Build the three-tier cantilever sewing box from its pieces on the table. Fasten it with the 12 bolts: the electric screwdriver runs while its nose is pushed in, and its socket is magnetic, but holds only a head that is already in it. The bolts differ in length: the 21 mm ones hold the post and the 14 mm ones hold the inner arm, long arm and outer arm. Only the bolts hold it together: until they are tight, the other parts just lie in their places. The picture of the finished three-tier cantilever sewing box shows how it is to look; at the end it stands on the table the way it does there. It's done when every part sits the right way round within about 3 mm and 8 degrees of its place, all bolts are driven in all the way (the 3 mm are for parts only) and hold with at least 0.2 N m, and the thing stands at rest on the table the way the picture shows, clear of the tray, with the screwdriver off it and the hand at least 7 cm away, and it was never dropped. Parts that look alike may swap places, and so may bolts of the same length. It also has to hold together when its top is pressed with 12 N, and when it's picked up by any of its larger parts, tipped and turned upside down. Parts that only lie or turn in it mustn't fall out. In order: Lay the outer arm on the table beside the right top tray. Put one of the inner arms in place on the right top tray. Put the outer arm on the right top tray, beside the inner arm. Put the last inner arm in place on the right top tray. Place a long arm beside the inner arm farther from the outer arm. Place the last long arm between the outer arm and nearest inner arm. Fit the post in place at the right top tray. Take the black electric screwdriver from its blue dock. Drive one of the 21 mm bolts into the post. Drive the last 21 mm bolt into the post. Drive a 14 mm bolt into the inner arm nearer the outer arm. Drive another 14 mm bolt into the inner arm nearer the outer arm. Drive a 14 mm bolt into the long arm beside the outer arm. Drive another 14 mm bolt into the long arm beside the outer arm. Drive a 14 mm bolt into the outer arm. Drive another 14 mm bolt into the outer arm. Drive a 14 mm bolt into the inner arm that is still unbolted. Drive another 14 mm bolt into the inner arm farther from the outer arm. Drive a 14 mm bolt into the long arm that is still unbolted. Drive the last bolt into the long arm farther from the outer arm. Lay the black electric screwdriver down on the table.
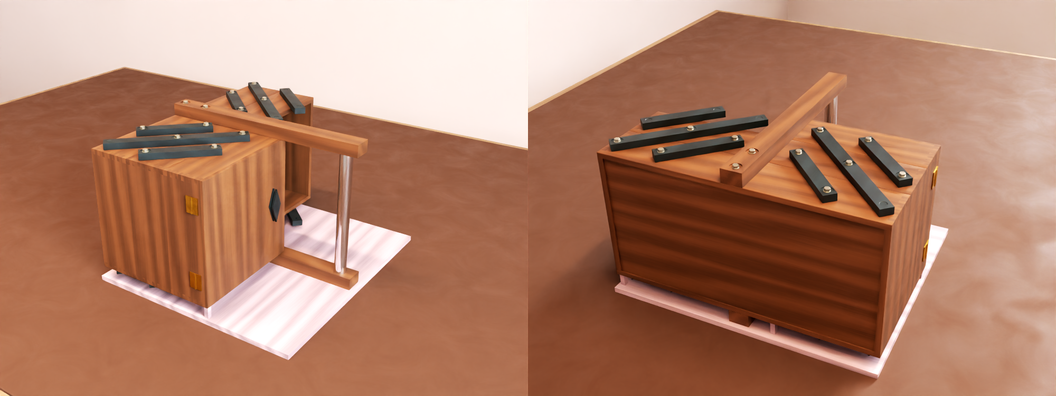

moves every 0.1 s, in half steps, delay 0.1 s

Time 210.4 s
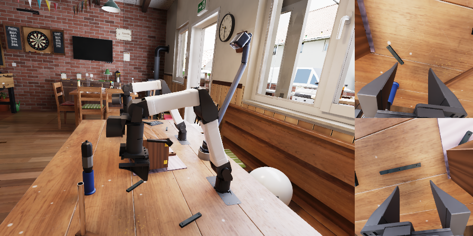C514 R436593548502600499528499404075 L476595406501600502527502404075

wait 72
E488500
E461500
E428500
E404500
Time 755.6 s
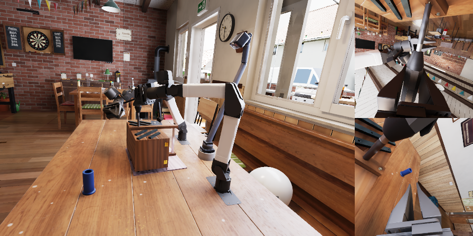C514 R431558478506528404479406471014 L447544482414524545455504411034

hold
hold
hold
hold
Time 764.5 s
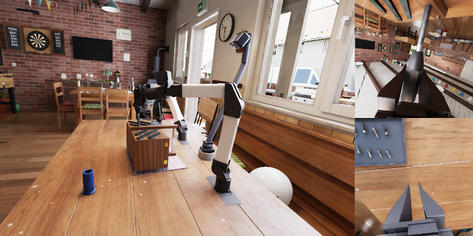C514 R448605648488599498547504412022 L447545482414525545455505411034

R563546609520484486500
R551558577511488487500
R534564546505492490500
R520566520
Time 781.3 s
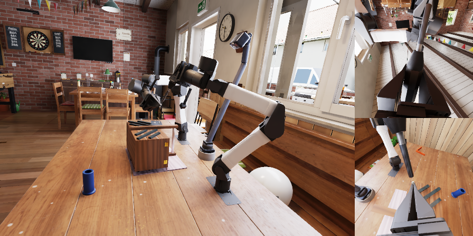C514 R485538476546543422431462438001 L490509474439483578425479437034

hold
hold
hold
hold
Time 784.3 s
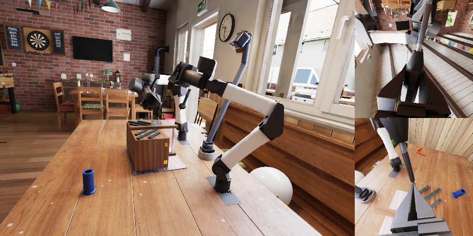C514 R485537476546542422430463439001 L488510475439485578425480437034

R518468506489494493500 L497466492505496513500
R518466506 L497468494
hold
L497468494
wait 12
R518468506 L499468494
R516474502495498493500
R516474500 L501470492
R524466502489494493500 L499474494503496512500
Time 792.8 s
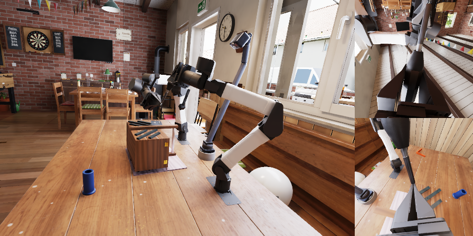C514 R484537476546542422430464439001 L488511474439486578425481437034

hold
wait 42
R494508499505504507515
R494506499505504507513
hold
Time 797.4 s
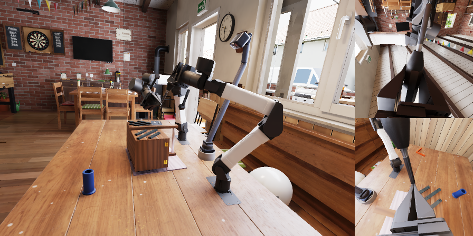C514 R484537476545543422430464439014 L488511474439486578425481437034

hold
R496498502502502502500
R497486510496496500500
R494474520488492499500
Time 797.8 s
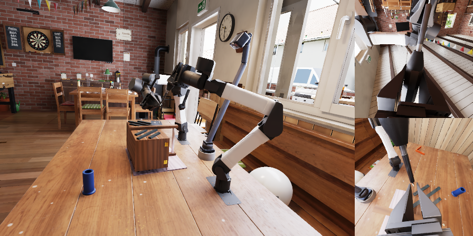C514 R484538476544544422430464439014 L488511474439486578425481437034

R477472528483490504500
R453482527479490514500
R422522512477492530500
R400562492475494548500 L509430489509494527500
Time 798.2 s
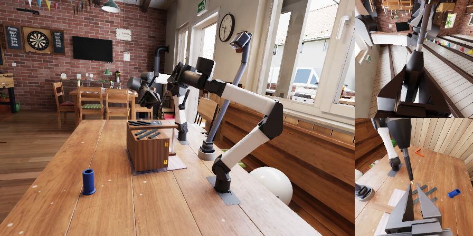C514 R479535480544542420433456440014 L488511474439486578425481437034

R392580477470494561500 L491438485513486515500
R387580467463494573500 L467448485516476504500
R383574460458494582500 L437464484519464492500
R383572460455496586500 L411482485520454480500
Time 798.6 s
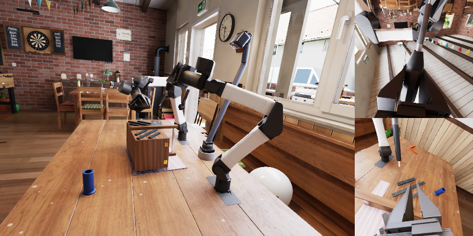C514 R466544477536540416447435446014 L485512474434488574427484433034

R385576460457496584500 L399496486519446474500
R391578461462498583500 L395506485517442474500
R401574466466498575500 L399506484514440477500
R410566473471500565500 L405502486514444485500
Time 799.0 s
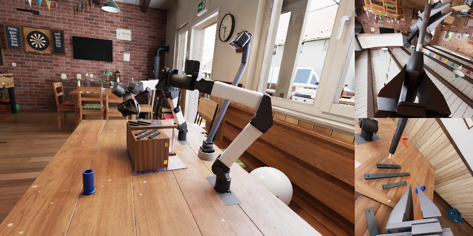C514 R453552472525535410473413459014 L471523475420504559441499419034

R426556479477502554500 L416500492513452495500
R439548484482502542500 L430494495514462505500
R453542489487502533500 L456470496517474516500
R463536492492502523500 L480446496519486526500
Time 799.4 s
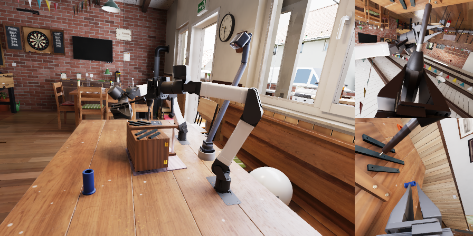C514 R446556470519530406492406468014 L462535475412517544456503410034

L492436497
R476532496 L498434502
R480532498 L502428502
hold
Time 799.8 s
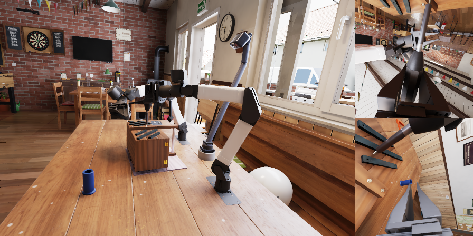C514 R444556470517528405498404471014 L460539474411518541458503409034

hold
hold
hold
hold
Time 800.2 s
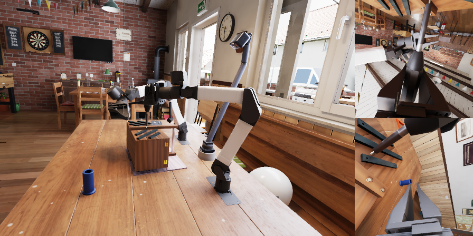C514 R444557469517528405498404471014 L460539475411517542458503409034

hold
hold
hold
hold
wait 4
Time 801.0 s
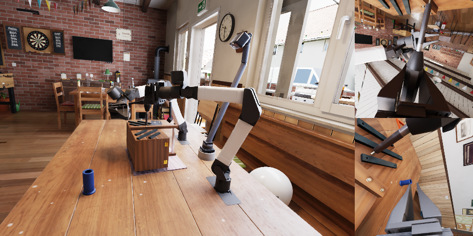C514 R444557469517528405498404471014 L460539475411516542458504409034

hold
hold
hold
hold
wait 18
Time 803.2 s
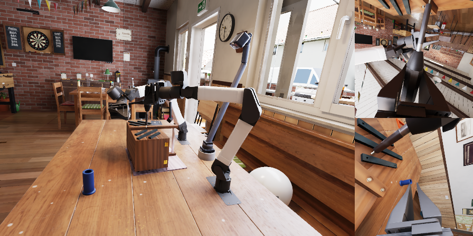C514 R444557469517528405498404471014 L460539475411516542458504409034

hold
hold
hold
hold
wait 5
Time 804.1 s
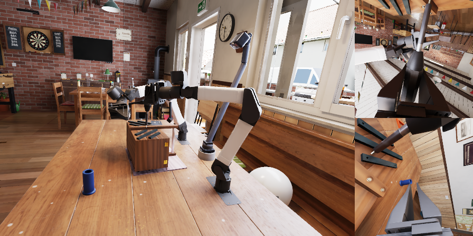C514 R444557469517528405498404471014 L460539475411516542458504409034

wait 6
L498410502517498528500
L489416507518500526500
L485420509
L483424510518500524500
L481428512
L479432512516500524500
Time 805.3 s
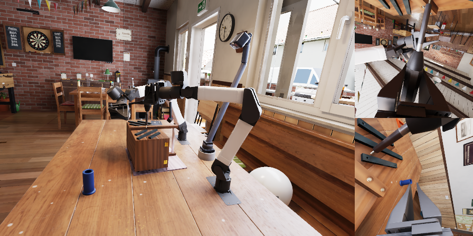C514 R444557469517528405498404471014 L460540475411517542459504409034

L479432512516500524500
L481428512516500524500
L481434510514500521500
L481442508512500519500
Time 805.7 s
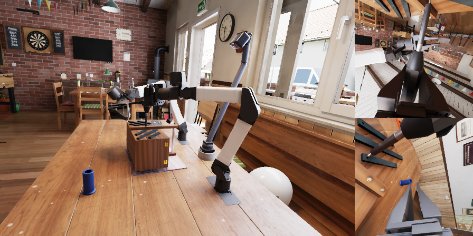C514 R444557469517528405498404471014 L459542475411519541459504409034

L483448506510500519500
L483450506508500519500
L485450507
L485450507510500517500
L485450509512500517500
hold
L485450507510500517500
L483450506508500519500
hold
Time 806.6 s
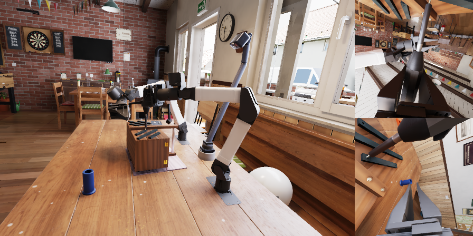C514 R444557469517528405498404471014 L459543476411520541459504409034

L483450506506500519500
L483450508508500519500
L485446507512500519500
L487442507514500520500
hold
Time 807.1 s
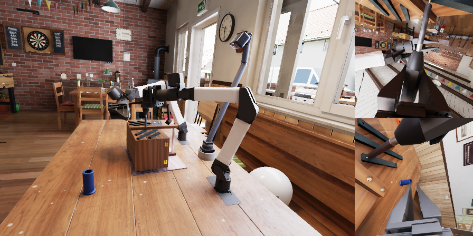C514 R444557470517528405498404471014 L458544476411521541459504409034

L487440507512500521500
L487440505510500521500
hold
L487440505510500523500
hold
L485442507
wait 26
L487440505508500521500
L490440503
L492446503506500517500
L492454503507500515500
L494464503505500513500
L492470503503500510500
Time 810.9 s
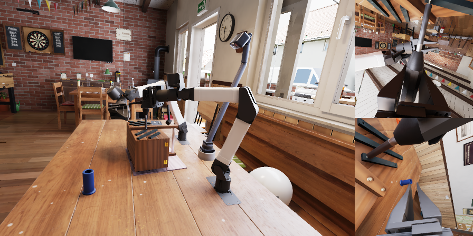C514 R444557470517528406498404471014 L458545476411522541459504409034

L490468503503500512500
L487464505505500515500
L487460505507500515500
L487460507511500513500
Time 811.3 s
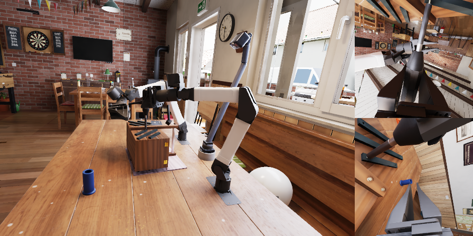C514 R444557470517528406498404471014 L458545476412522541459504409034

hold
hold
L487460507509500515500
L487460507507500515500
L487460507504500517500
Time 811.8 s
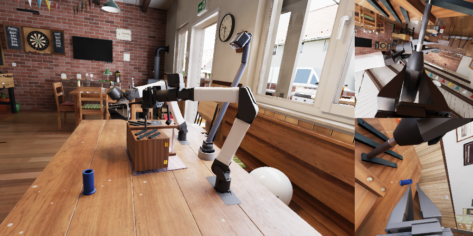C514 R444557470517528406498404471014 L458545476412522541459504409034

L485460507
L485460507507500515500
L487462507509500513500
L491482505505498507500
L498510504500500496500
L502540502495498487500
L508570497490498477500
L515600493485498468500
L521628488480498458500
L523636486480498456500
L523638486480498456500
